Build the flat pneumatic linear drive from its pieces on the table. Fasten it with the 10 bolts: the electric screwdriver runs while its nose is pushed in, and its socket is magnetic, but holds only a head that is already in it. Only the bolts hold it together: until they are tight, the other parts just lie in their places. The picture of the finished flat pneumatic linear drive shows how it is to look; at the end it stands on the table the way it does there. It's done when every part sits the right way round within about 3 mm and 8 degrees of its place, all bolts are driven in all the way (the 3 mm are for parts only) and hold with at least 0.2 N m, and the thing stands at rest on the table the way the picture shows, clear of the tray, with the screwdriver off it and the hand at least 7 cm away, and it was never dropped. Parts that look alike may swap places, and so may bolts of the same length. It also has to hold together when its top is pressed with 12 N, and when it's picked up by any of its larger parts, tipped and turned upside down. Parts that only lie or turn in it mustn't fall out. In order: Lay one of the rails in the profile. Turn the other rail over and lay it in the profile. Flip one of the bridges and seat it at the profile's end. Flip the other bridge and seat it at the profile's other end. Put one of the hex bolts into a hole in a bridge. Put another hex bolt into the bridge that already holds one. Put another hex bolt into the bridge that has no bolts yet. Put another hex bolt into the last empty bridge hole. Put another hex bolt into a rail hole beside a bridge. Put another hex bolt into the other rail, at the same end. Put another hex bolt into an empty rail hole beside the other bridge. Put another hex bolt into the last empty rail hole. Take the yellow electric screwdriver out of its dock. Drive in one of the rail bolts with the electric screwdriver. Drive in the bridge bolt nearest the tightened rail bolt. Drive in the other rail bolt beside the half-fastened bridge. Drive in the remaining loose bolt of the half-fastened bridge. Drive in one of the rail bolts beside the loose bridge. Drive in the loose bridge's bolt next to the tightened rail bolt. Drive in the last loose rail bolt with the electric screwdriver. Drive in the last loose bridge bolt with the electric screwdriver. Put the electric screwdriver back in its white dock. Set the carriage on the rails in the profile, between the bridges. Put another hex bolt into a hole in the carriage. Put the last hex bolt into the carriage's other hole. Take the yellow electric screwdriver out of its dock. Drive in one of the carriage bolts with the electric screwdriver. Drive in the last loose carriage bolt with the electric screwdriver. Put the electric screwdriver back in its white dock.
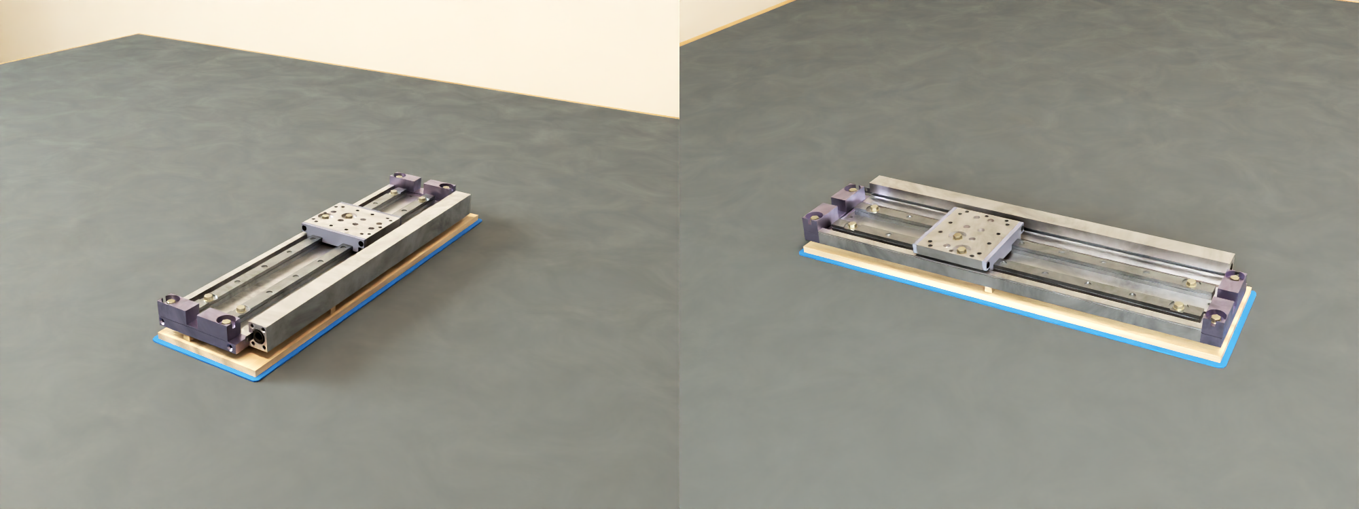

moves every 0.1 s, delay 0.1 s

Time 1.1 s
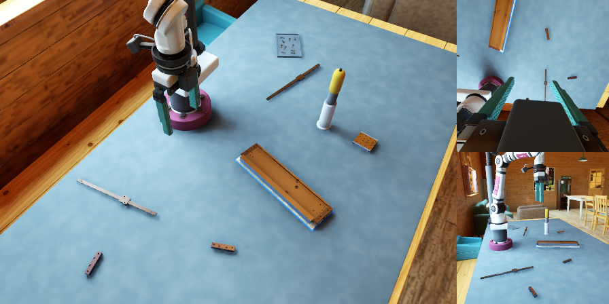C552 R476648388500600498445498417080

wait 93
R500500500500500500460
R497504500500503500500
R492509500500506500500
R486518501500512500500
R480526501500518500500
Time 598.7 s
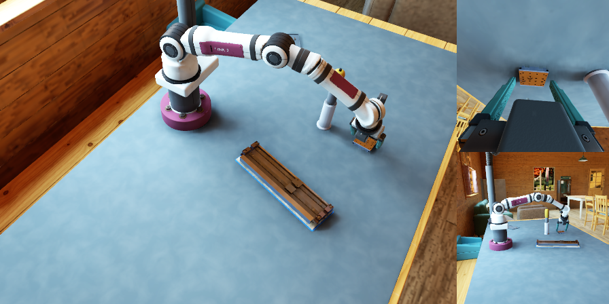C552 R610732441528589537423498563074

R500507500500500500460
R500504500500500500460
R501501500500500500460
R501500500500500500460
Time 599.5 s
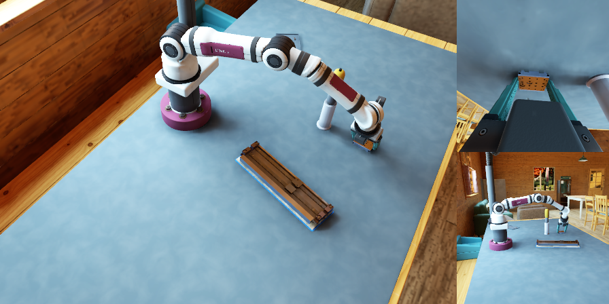C552 R610734441527589537423498563059

hold
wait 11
R500498500
R499494500
R496489498500498500500
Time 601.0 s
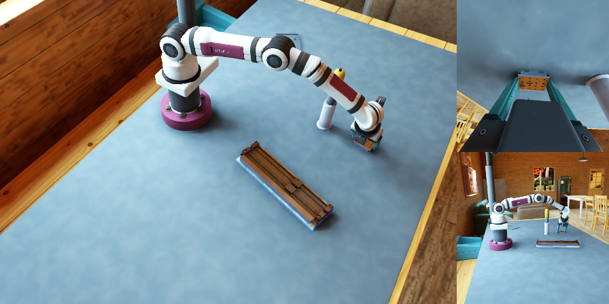C552 R610734441528589537423498563059

R489486495500495500500
R479484491500491500500
R469485486500486501500
R461487483501482501500
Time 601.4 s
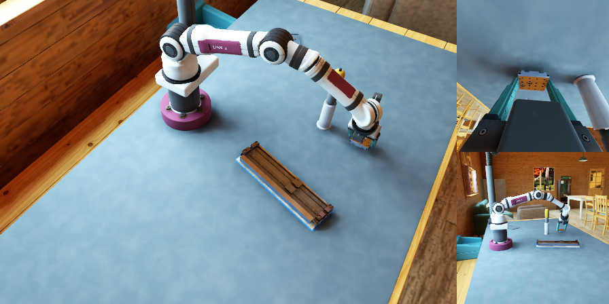C552 R604728439525589539417499556059

R453491481501480501500
R450497480500479501500
R450502479500479502500
R456507481500481502500
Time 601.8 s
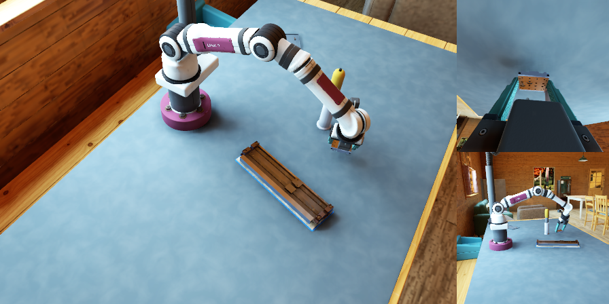C552 R583725429512589545404499527059

R465512485500484501500
R476516489500488501500
R486517494
R492515497500497501500
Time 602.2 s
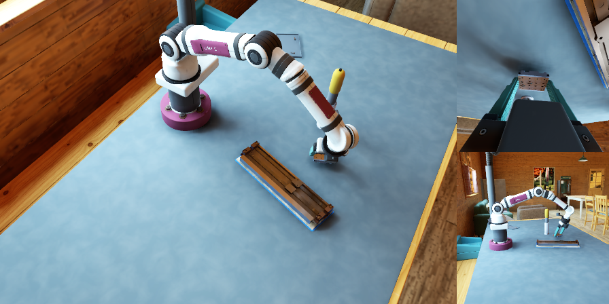C552 R572730425504589546401498511059

R496511499
R499507500
R499504500
hold
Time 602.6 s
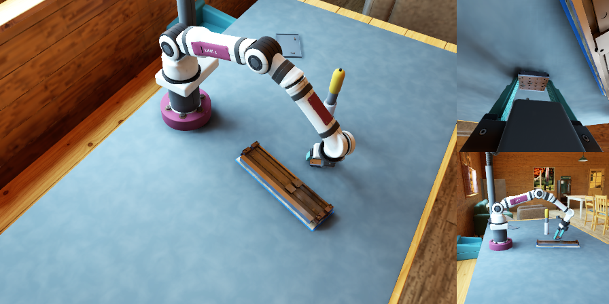C552 R571734424502589546400498509059

hold
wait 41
R500501500500500500514
R500501500500500500513
hold
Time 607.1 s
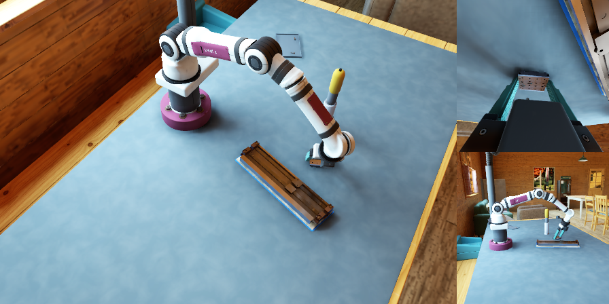C552 R571734424502589546400497510060

hold
hold
R500496500
R500492500
R500488500499498499500
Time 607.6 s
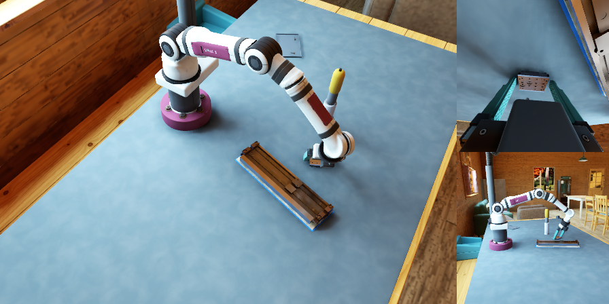C552 R571734424502589546400498510072

R499486500498494498500
R499485500497488498500
R499486501496483497503
R499489500494478495500
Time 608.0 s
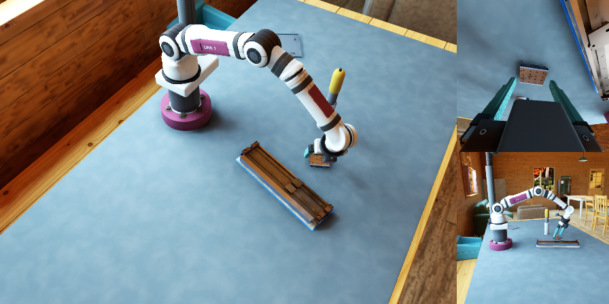C552 R570728424501590544400500501072

R498494500493475495500
R499497500493473495496
R499498500493473494500
R500499500493473494500
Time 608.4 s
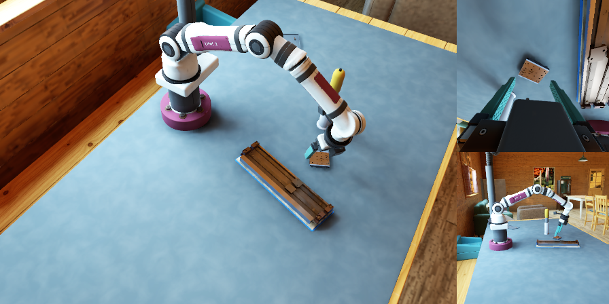C552 R570725424494594534406506466074

R500500500492473494500
R500501500492473494500
R500501500493474495500
R501502500493474495500
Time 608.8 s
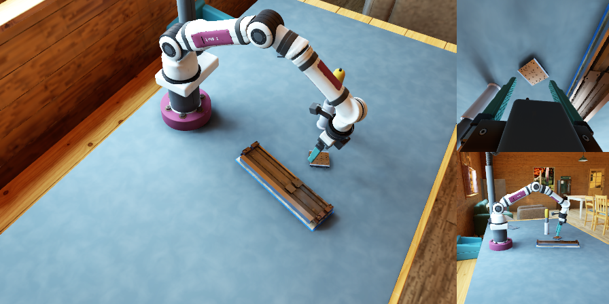C552 R570725425492597521427508432071

R501503500492473494500
R501503500492473494500
R501503500493474494500
R501505500494477495500
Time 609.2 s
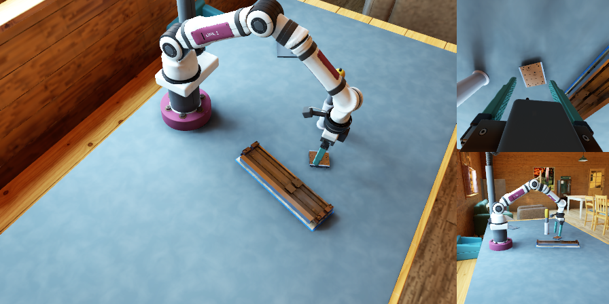C552 R570726425495600507459504409071

R501506500495481496500
R501506500496487498500
R501505500497493498500
R500503500499497499500
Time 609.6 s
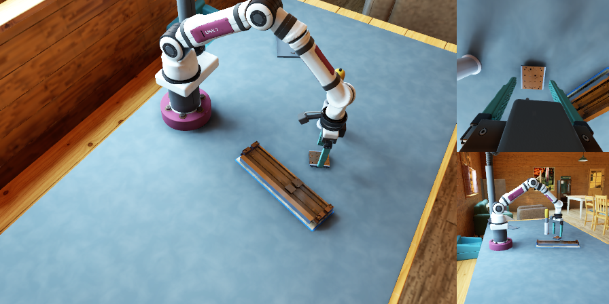C552 R570729425500600498488498401071

R500501500
hold
hold
hold
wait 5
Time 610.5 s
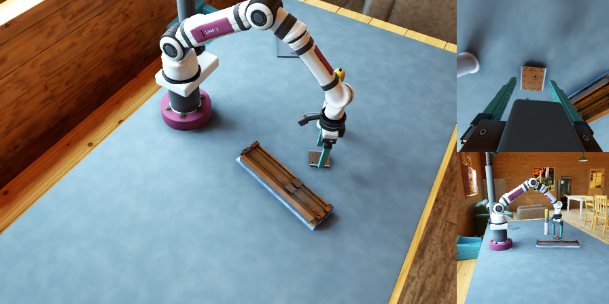C552 R570730425501600498489498401071

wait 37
R500501500
R500504500
R500507500
R500510500
R500512501
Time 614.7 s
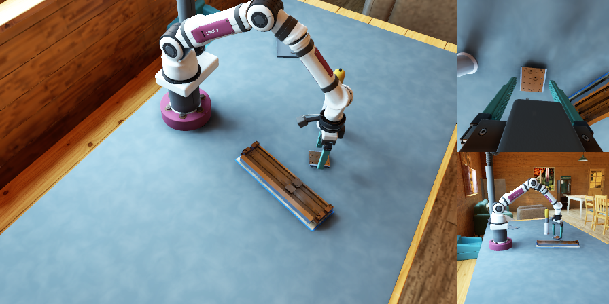C552 R570732425501600498489498401071

R501509500
R500506500500500500460
R500502500500500500460
R500501500500500500460
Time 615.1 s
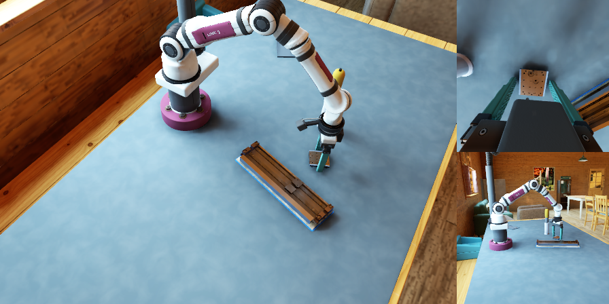C552 R570735425500600498490498401066

R500500500500500500460
R500500500500500500490
R500500500500500500490
R500500500500500500490
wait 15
R500497500
R500493500
R498488498500498500500
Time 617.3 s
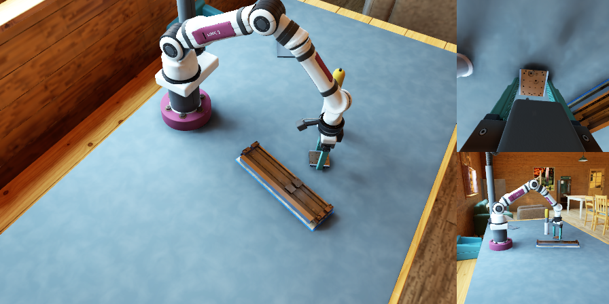C552 R570735425500600498490498401056

R495483495500496500500
R490480489500491500500
R485480484500486501500
R480484477500480501500
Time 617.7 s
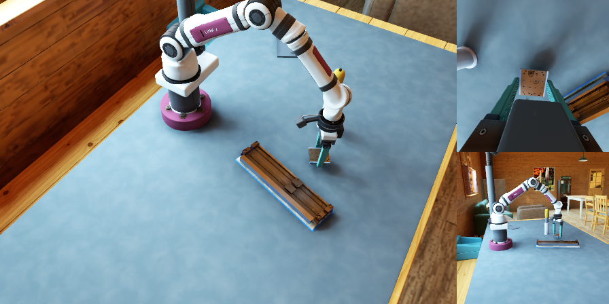C552 R567727421501600498499498400056

R476490472500476501500
R474494470500474500500
R474496469499474500500
R476499470499475501500
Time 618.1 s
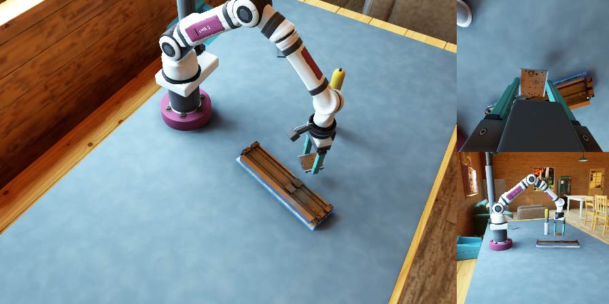C552 R559723411502600499529499404056

R478502472499477501500
R481505478499481501500
R485508484499486500500
R491508490500491500500
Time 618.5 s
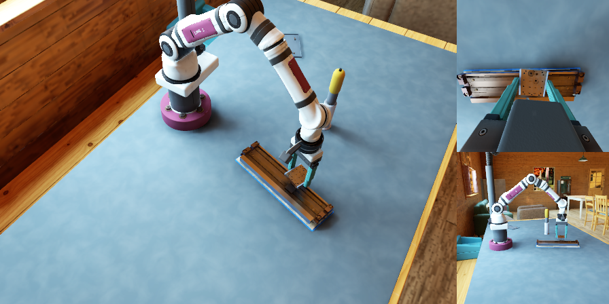C552 R548724399502600499560498420056

R496506496
R499504499
R500502500499500500500
hold
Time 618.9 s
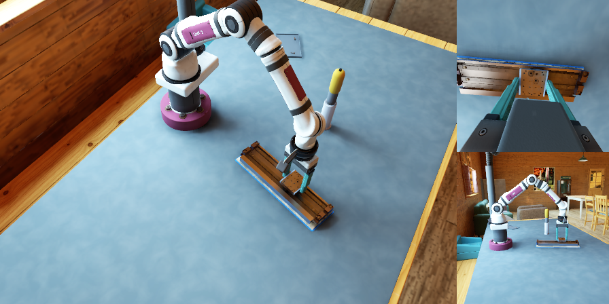C552 R547727397502600499565498424056

hold
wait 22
R500501499
R501503499
R501504499
